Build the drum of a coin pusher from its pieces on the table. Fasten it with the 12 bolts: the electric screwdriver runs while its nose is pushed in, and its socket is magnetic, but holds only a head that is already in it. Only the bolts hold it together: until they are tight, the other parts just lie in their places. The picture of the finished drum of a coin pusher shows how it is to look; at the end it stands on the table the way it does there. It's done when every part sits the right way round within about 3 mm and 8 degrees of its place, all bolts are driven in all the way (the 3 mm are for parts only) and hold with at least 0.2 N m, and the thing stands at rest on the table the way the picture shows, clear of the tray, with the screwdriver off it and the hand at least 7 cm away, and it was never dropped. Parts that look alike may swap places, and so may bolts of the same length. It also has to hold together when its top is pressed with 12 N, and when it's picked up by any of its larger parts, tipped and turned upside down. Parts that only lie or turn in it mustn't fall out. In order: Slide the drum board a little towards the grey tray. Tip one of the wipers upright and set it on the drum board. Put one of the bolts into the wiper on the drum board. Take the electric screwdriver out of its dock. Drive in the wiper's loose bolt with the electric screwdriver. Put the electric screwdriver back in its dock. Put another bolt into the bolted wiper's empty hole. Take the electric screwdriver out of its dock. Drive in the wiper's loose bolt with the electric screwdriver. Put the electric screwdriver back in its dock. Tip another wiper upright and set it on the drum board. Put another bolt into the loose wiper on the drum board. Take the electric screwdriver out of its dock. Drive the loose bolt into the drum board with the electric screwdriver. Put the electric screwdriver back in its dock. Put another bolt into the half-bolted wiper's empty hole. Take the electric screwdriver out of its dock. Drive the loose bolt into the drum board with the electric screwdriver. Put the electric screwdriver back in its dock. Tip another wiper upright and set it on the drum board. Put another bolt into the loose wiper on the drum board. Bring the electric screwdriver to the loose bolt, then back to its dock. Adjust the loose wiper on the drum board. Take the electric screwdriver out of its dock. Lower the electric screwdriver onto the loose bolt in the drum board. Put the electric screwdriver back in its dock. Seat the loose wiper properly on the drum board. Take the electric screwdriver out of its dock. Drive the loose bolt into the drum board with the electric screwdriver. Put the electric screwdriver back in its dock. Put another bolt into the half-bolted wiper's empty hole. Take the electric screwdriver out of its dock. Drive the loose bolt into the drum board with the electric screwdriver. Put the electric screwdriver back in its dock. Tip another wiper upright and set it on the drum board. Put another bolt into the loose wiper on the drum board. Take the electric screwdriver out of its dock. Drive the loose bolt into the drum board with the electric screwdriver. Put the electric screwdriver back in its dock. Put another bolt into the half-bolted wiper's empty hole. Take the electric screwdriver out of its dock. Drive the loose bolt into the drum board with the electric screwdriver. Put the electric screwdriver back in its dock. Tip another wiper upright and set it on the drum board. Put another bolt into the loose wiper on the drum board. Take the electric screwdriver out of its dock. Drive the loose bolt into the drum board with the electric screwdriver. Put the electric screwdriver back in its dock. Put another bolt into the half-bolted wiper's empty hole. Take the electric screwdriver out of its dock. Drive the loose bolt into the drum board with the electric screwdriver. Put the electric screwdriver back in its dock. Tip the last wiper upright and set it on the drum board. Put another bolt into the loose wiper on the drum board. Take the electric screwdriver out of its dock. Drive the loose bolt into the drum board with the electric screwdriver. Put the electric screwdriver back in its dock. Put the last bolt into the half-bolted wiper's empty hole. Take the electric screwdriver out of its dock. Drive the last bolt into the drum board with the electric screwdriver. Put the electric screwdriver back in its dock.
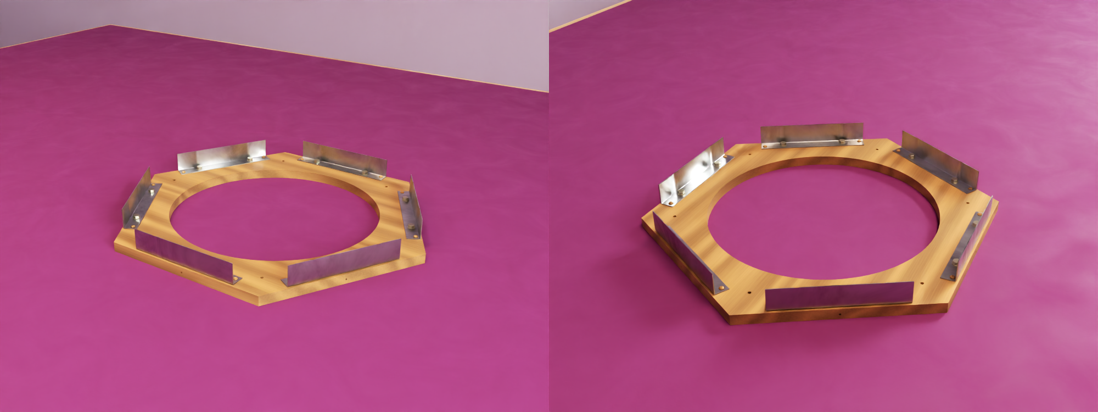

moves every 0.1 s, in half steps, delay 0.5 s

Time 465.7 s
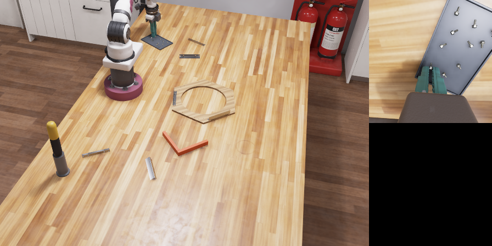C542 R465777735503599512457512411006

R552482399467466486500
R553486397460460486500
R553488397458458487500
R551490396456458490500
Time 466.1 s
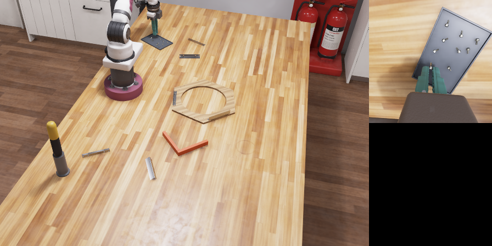C542 R469770726505599510462511408006

R553490397454458494500
R552492399454458498500
R553492397453460502500
R553492397453460506500
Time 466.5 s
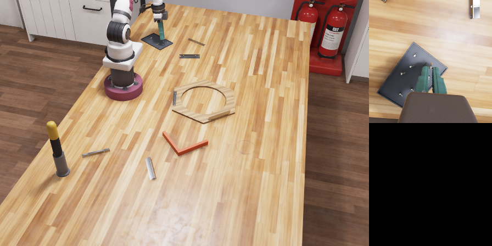C542 R480767705514598489488490401006

R553494397452460508500
R552494399453460511500
R552494399452462513500
R553492397452464517500
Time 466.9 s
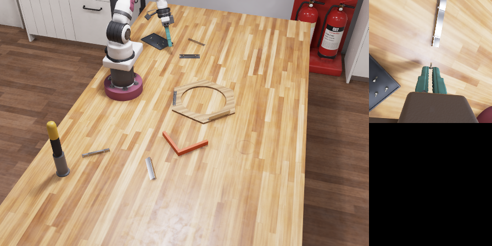C542 R491765685522591465516461409006

R553494397453464520500
R552494399454466522500
R552496399453466524500
R552496399454468527500
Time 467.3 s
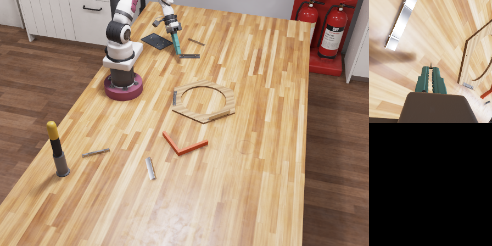C542 R500764667526580447540441430006

R552496399454468527500
R551496396455470530500
R551496398457470530500
R551496398458472533500
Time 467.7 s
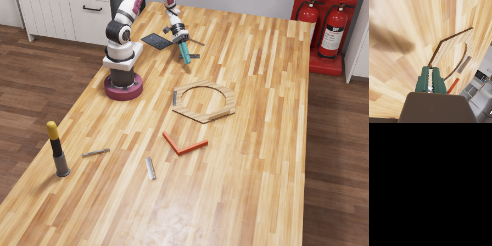C542 R513762643531563429566432468006

R552496399460472534500
R552498399461474535500
R552498399461474535500
R552500400463476536500
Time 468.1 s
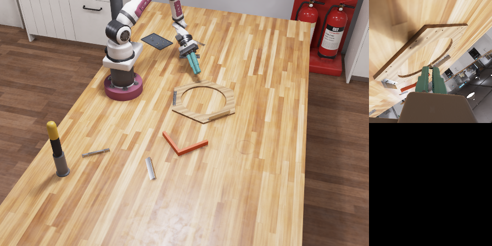C542 R523762622535547419582443503006

R552502400467478533500
R552504400471480528500
R550512404478484523500
R540530426488490512500
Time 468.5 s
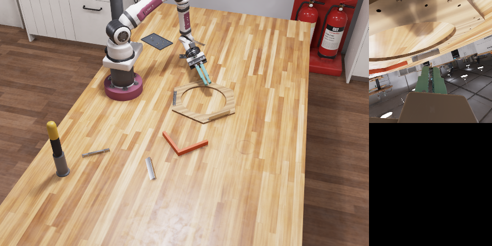C542 R534762602539533414591470530006

R526542450
R515542474
R506534487
R502520496
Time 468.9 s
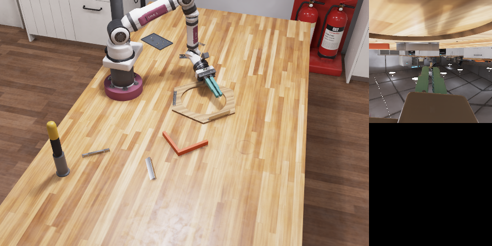C542 R544763581544525414589497545006

R501506498
hold
hold
hold
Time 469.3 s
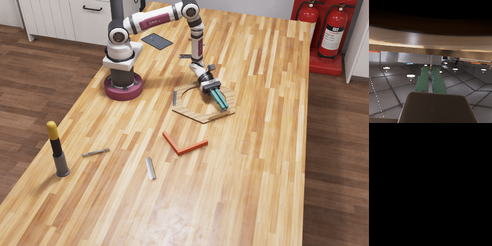C542 R548771574545523414589499547006

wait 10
R499502497
R499504493
R499504493
hold
R500502500
hold
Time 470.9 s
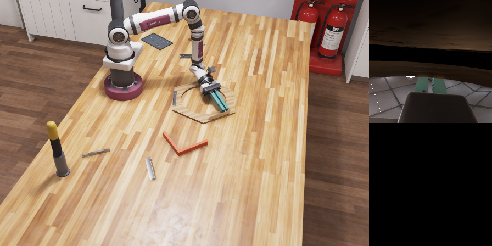C542 R548771574546524414588499547006

R499502502
R500502500
R500504500
R500504500
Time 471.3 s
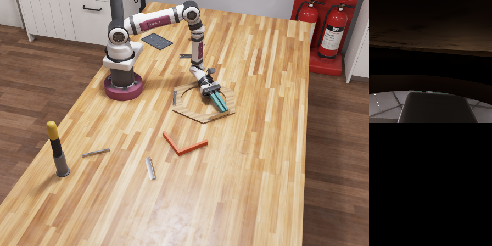C542 R548772573546524414588499547006

R499504502
R499504502
R499504502
R497504501
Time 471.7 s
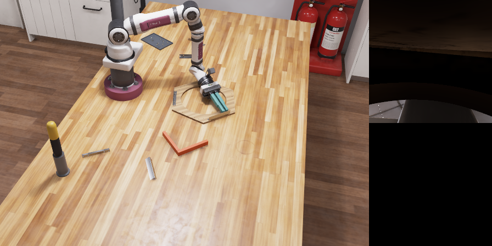C542 R548773573546524414588499547006

hold
hold
hold
hold
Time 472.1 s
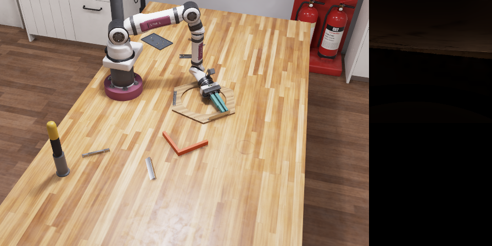C542 R548773573546524414588499547006

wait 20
R500504500
R501502498
hold
R501502498
hold
hold
hold
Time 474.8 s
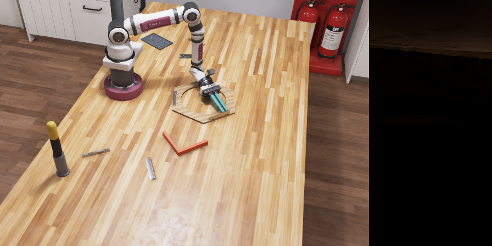C542 R548773573546523414588499547006

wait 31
R500500500500500500514
R500500500500500500506
hold
hold
hold
hold
R498496504
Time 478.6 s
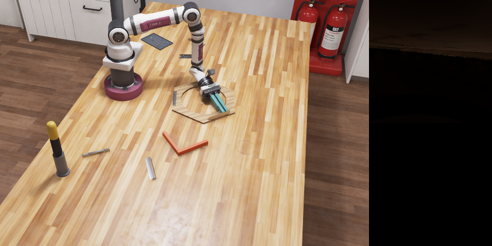C542 R548774573546524414588499547015

R496490509
R494480513500500500510
R494468513
R495466511
R497470507
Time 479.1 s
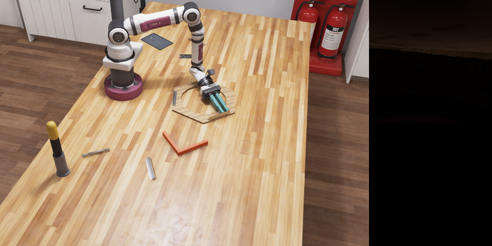C542 R548773573546524414588499547012

R498480504
R499490502
hold
hold
